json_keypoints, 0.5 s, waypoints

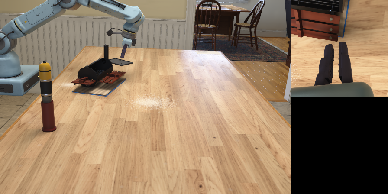R 672 -40 121, -26 -8 -96, -12 99 -5, 10. Base. Camera 844 -1648 488, -3 94 -34, 100 5 3
{"arm": {"points": [703.4, -30.1, 236.8, 673.7, -54.7, 122.2, 670.1, -25.0, 120.7]}, "base": [0.0, 0.0, 0.000]}

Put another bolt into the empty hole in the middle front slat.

{"arm": {"points": [724.4, 61.2, 207.0, 659.2, 69.6, 105.5, 670.8, 97.3, 104.8]}}
